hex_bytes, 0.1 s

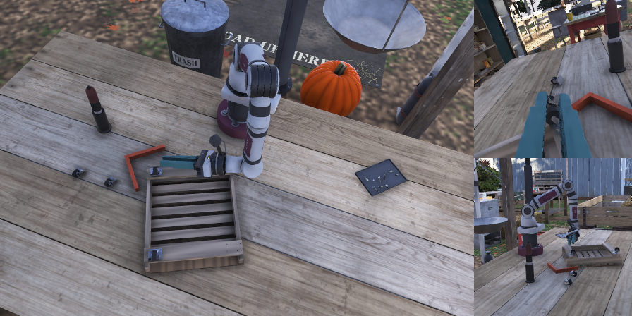R -144 859 556, -98 15 11, 16 37 91, 13. Camera 986, 6 83 56, 100 -7 0

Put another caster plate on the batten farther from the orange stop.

8317E683D795881978CD1
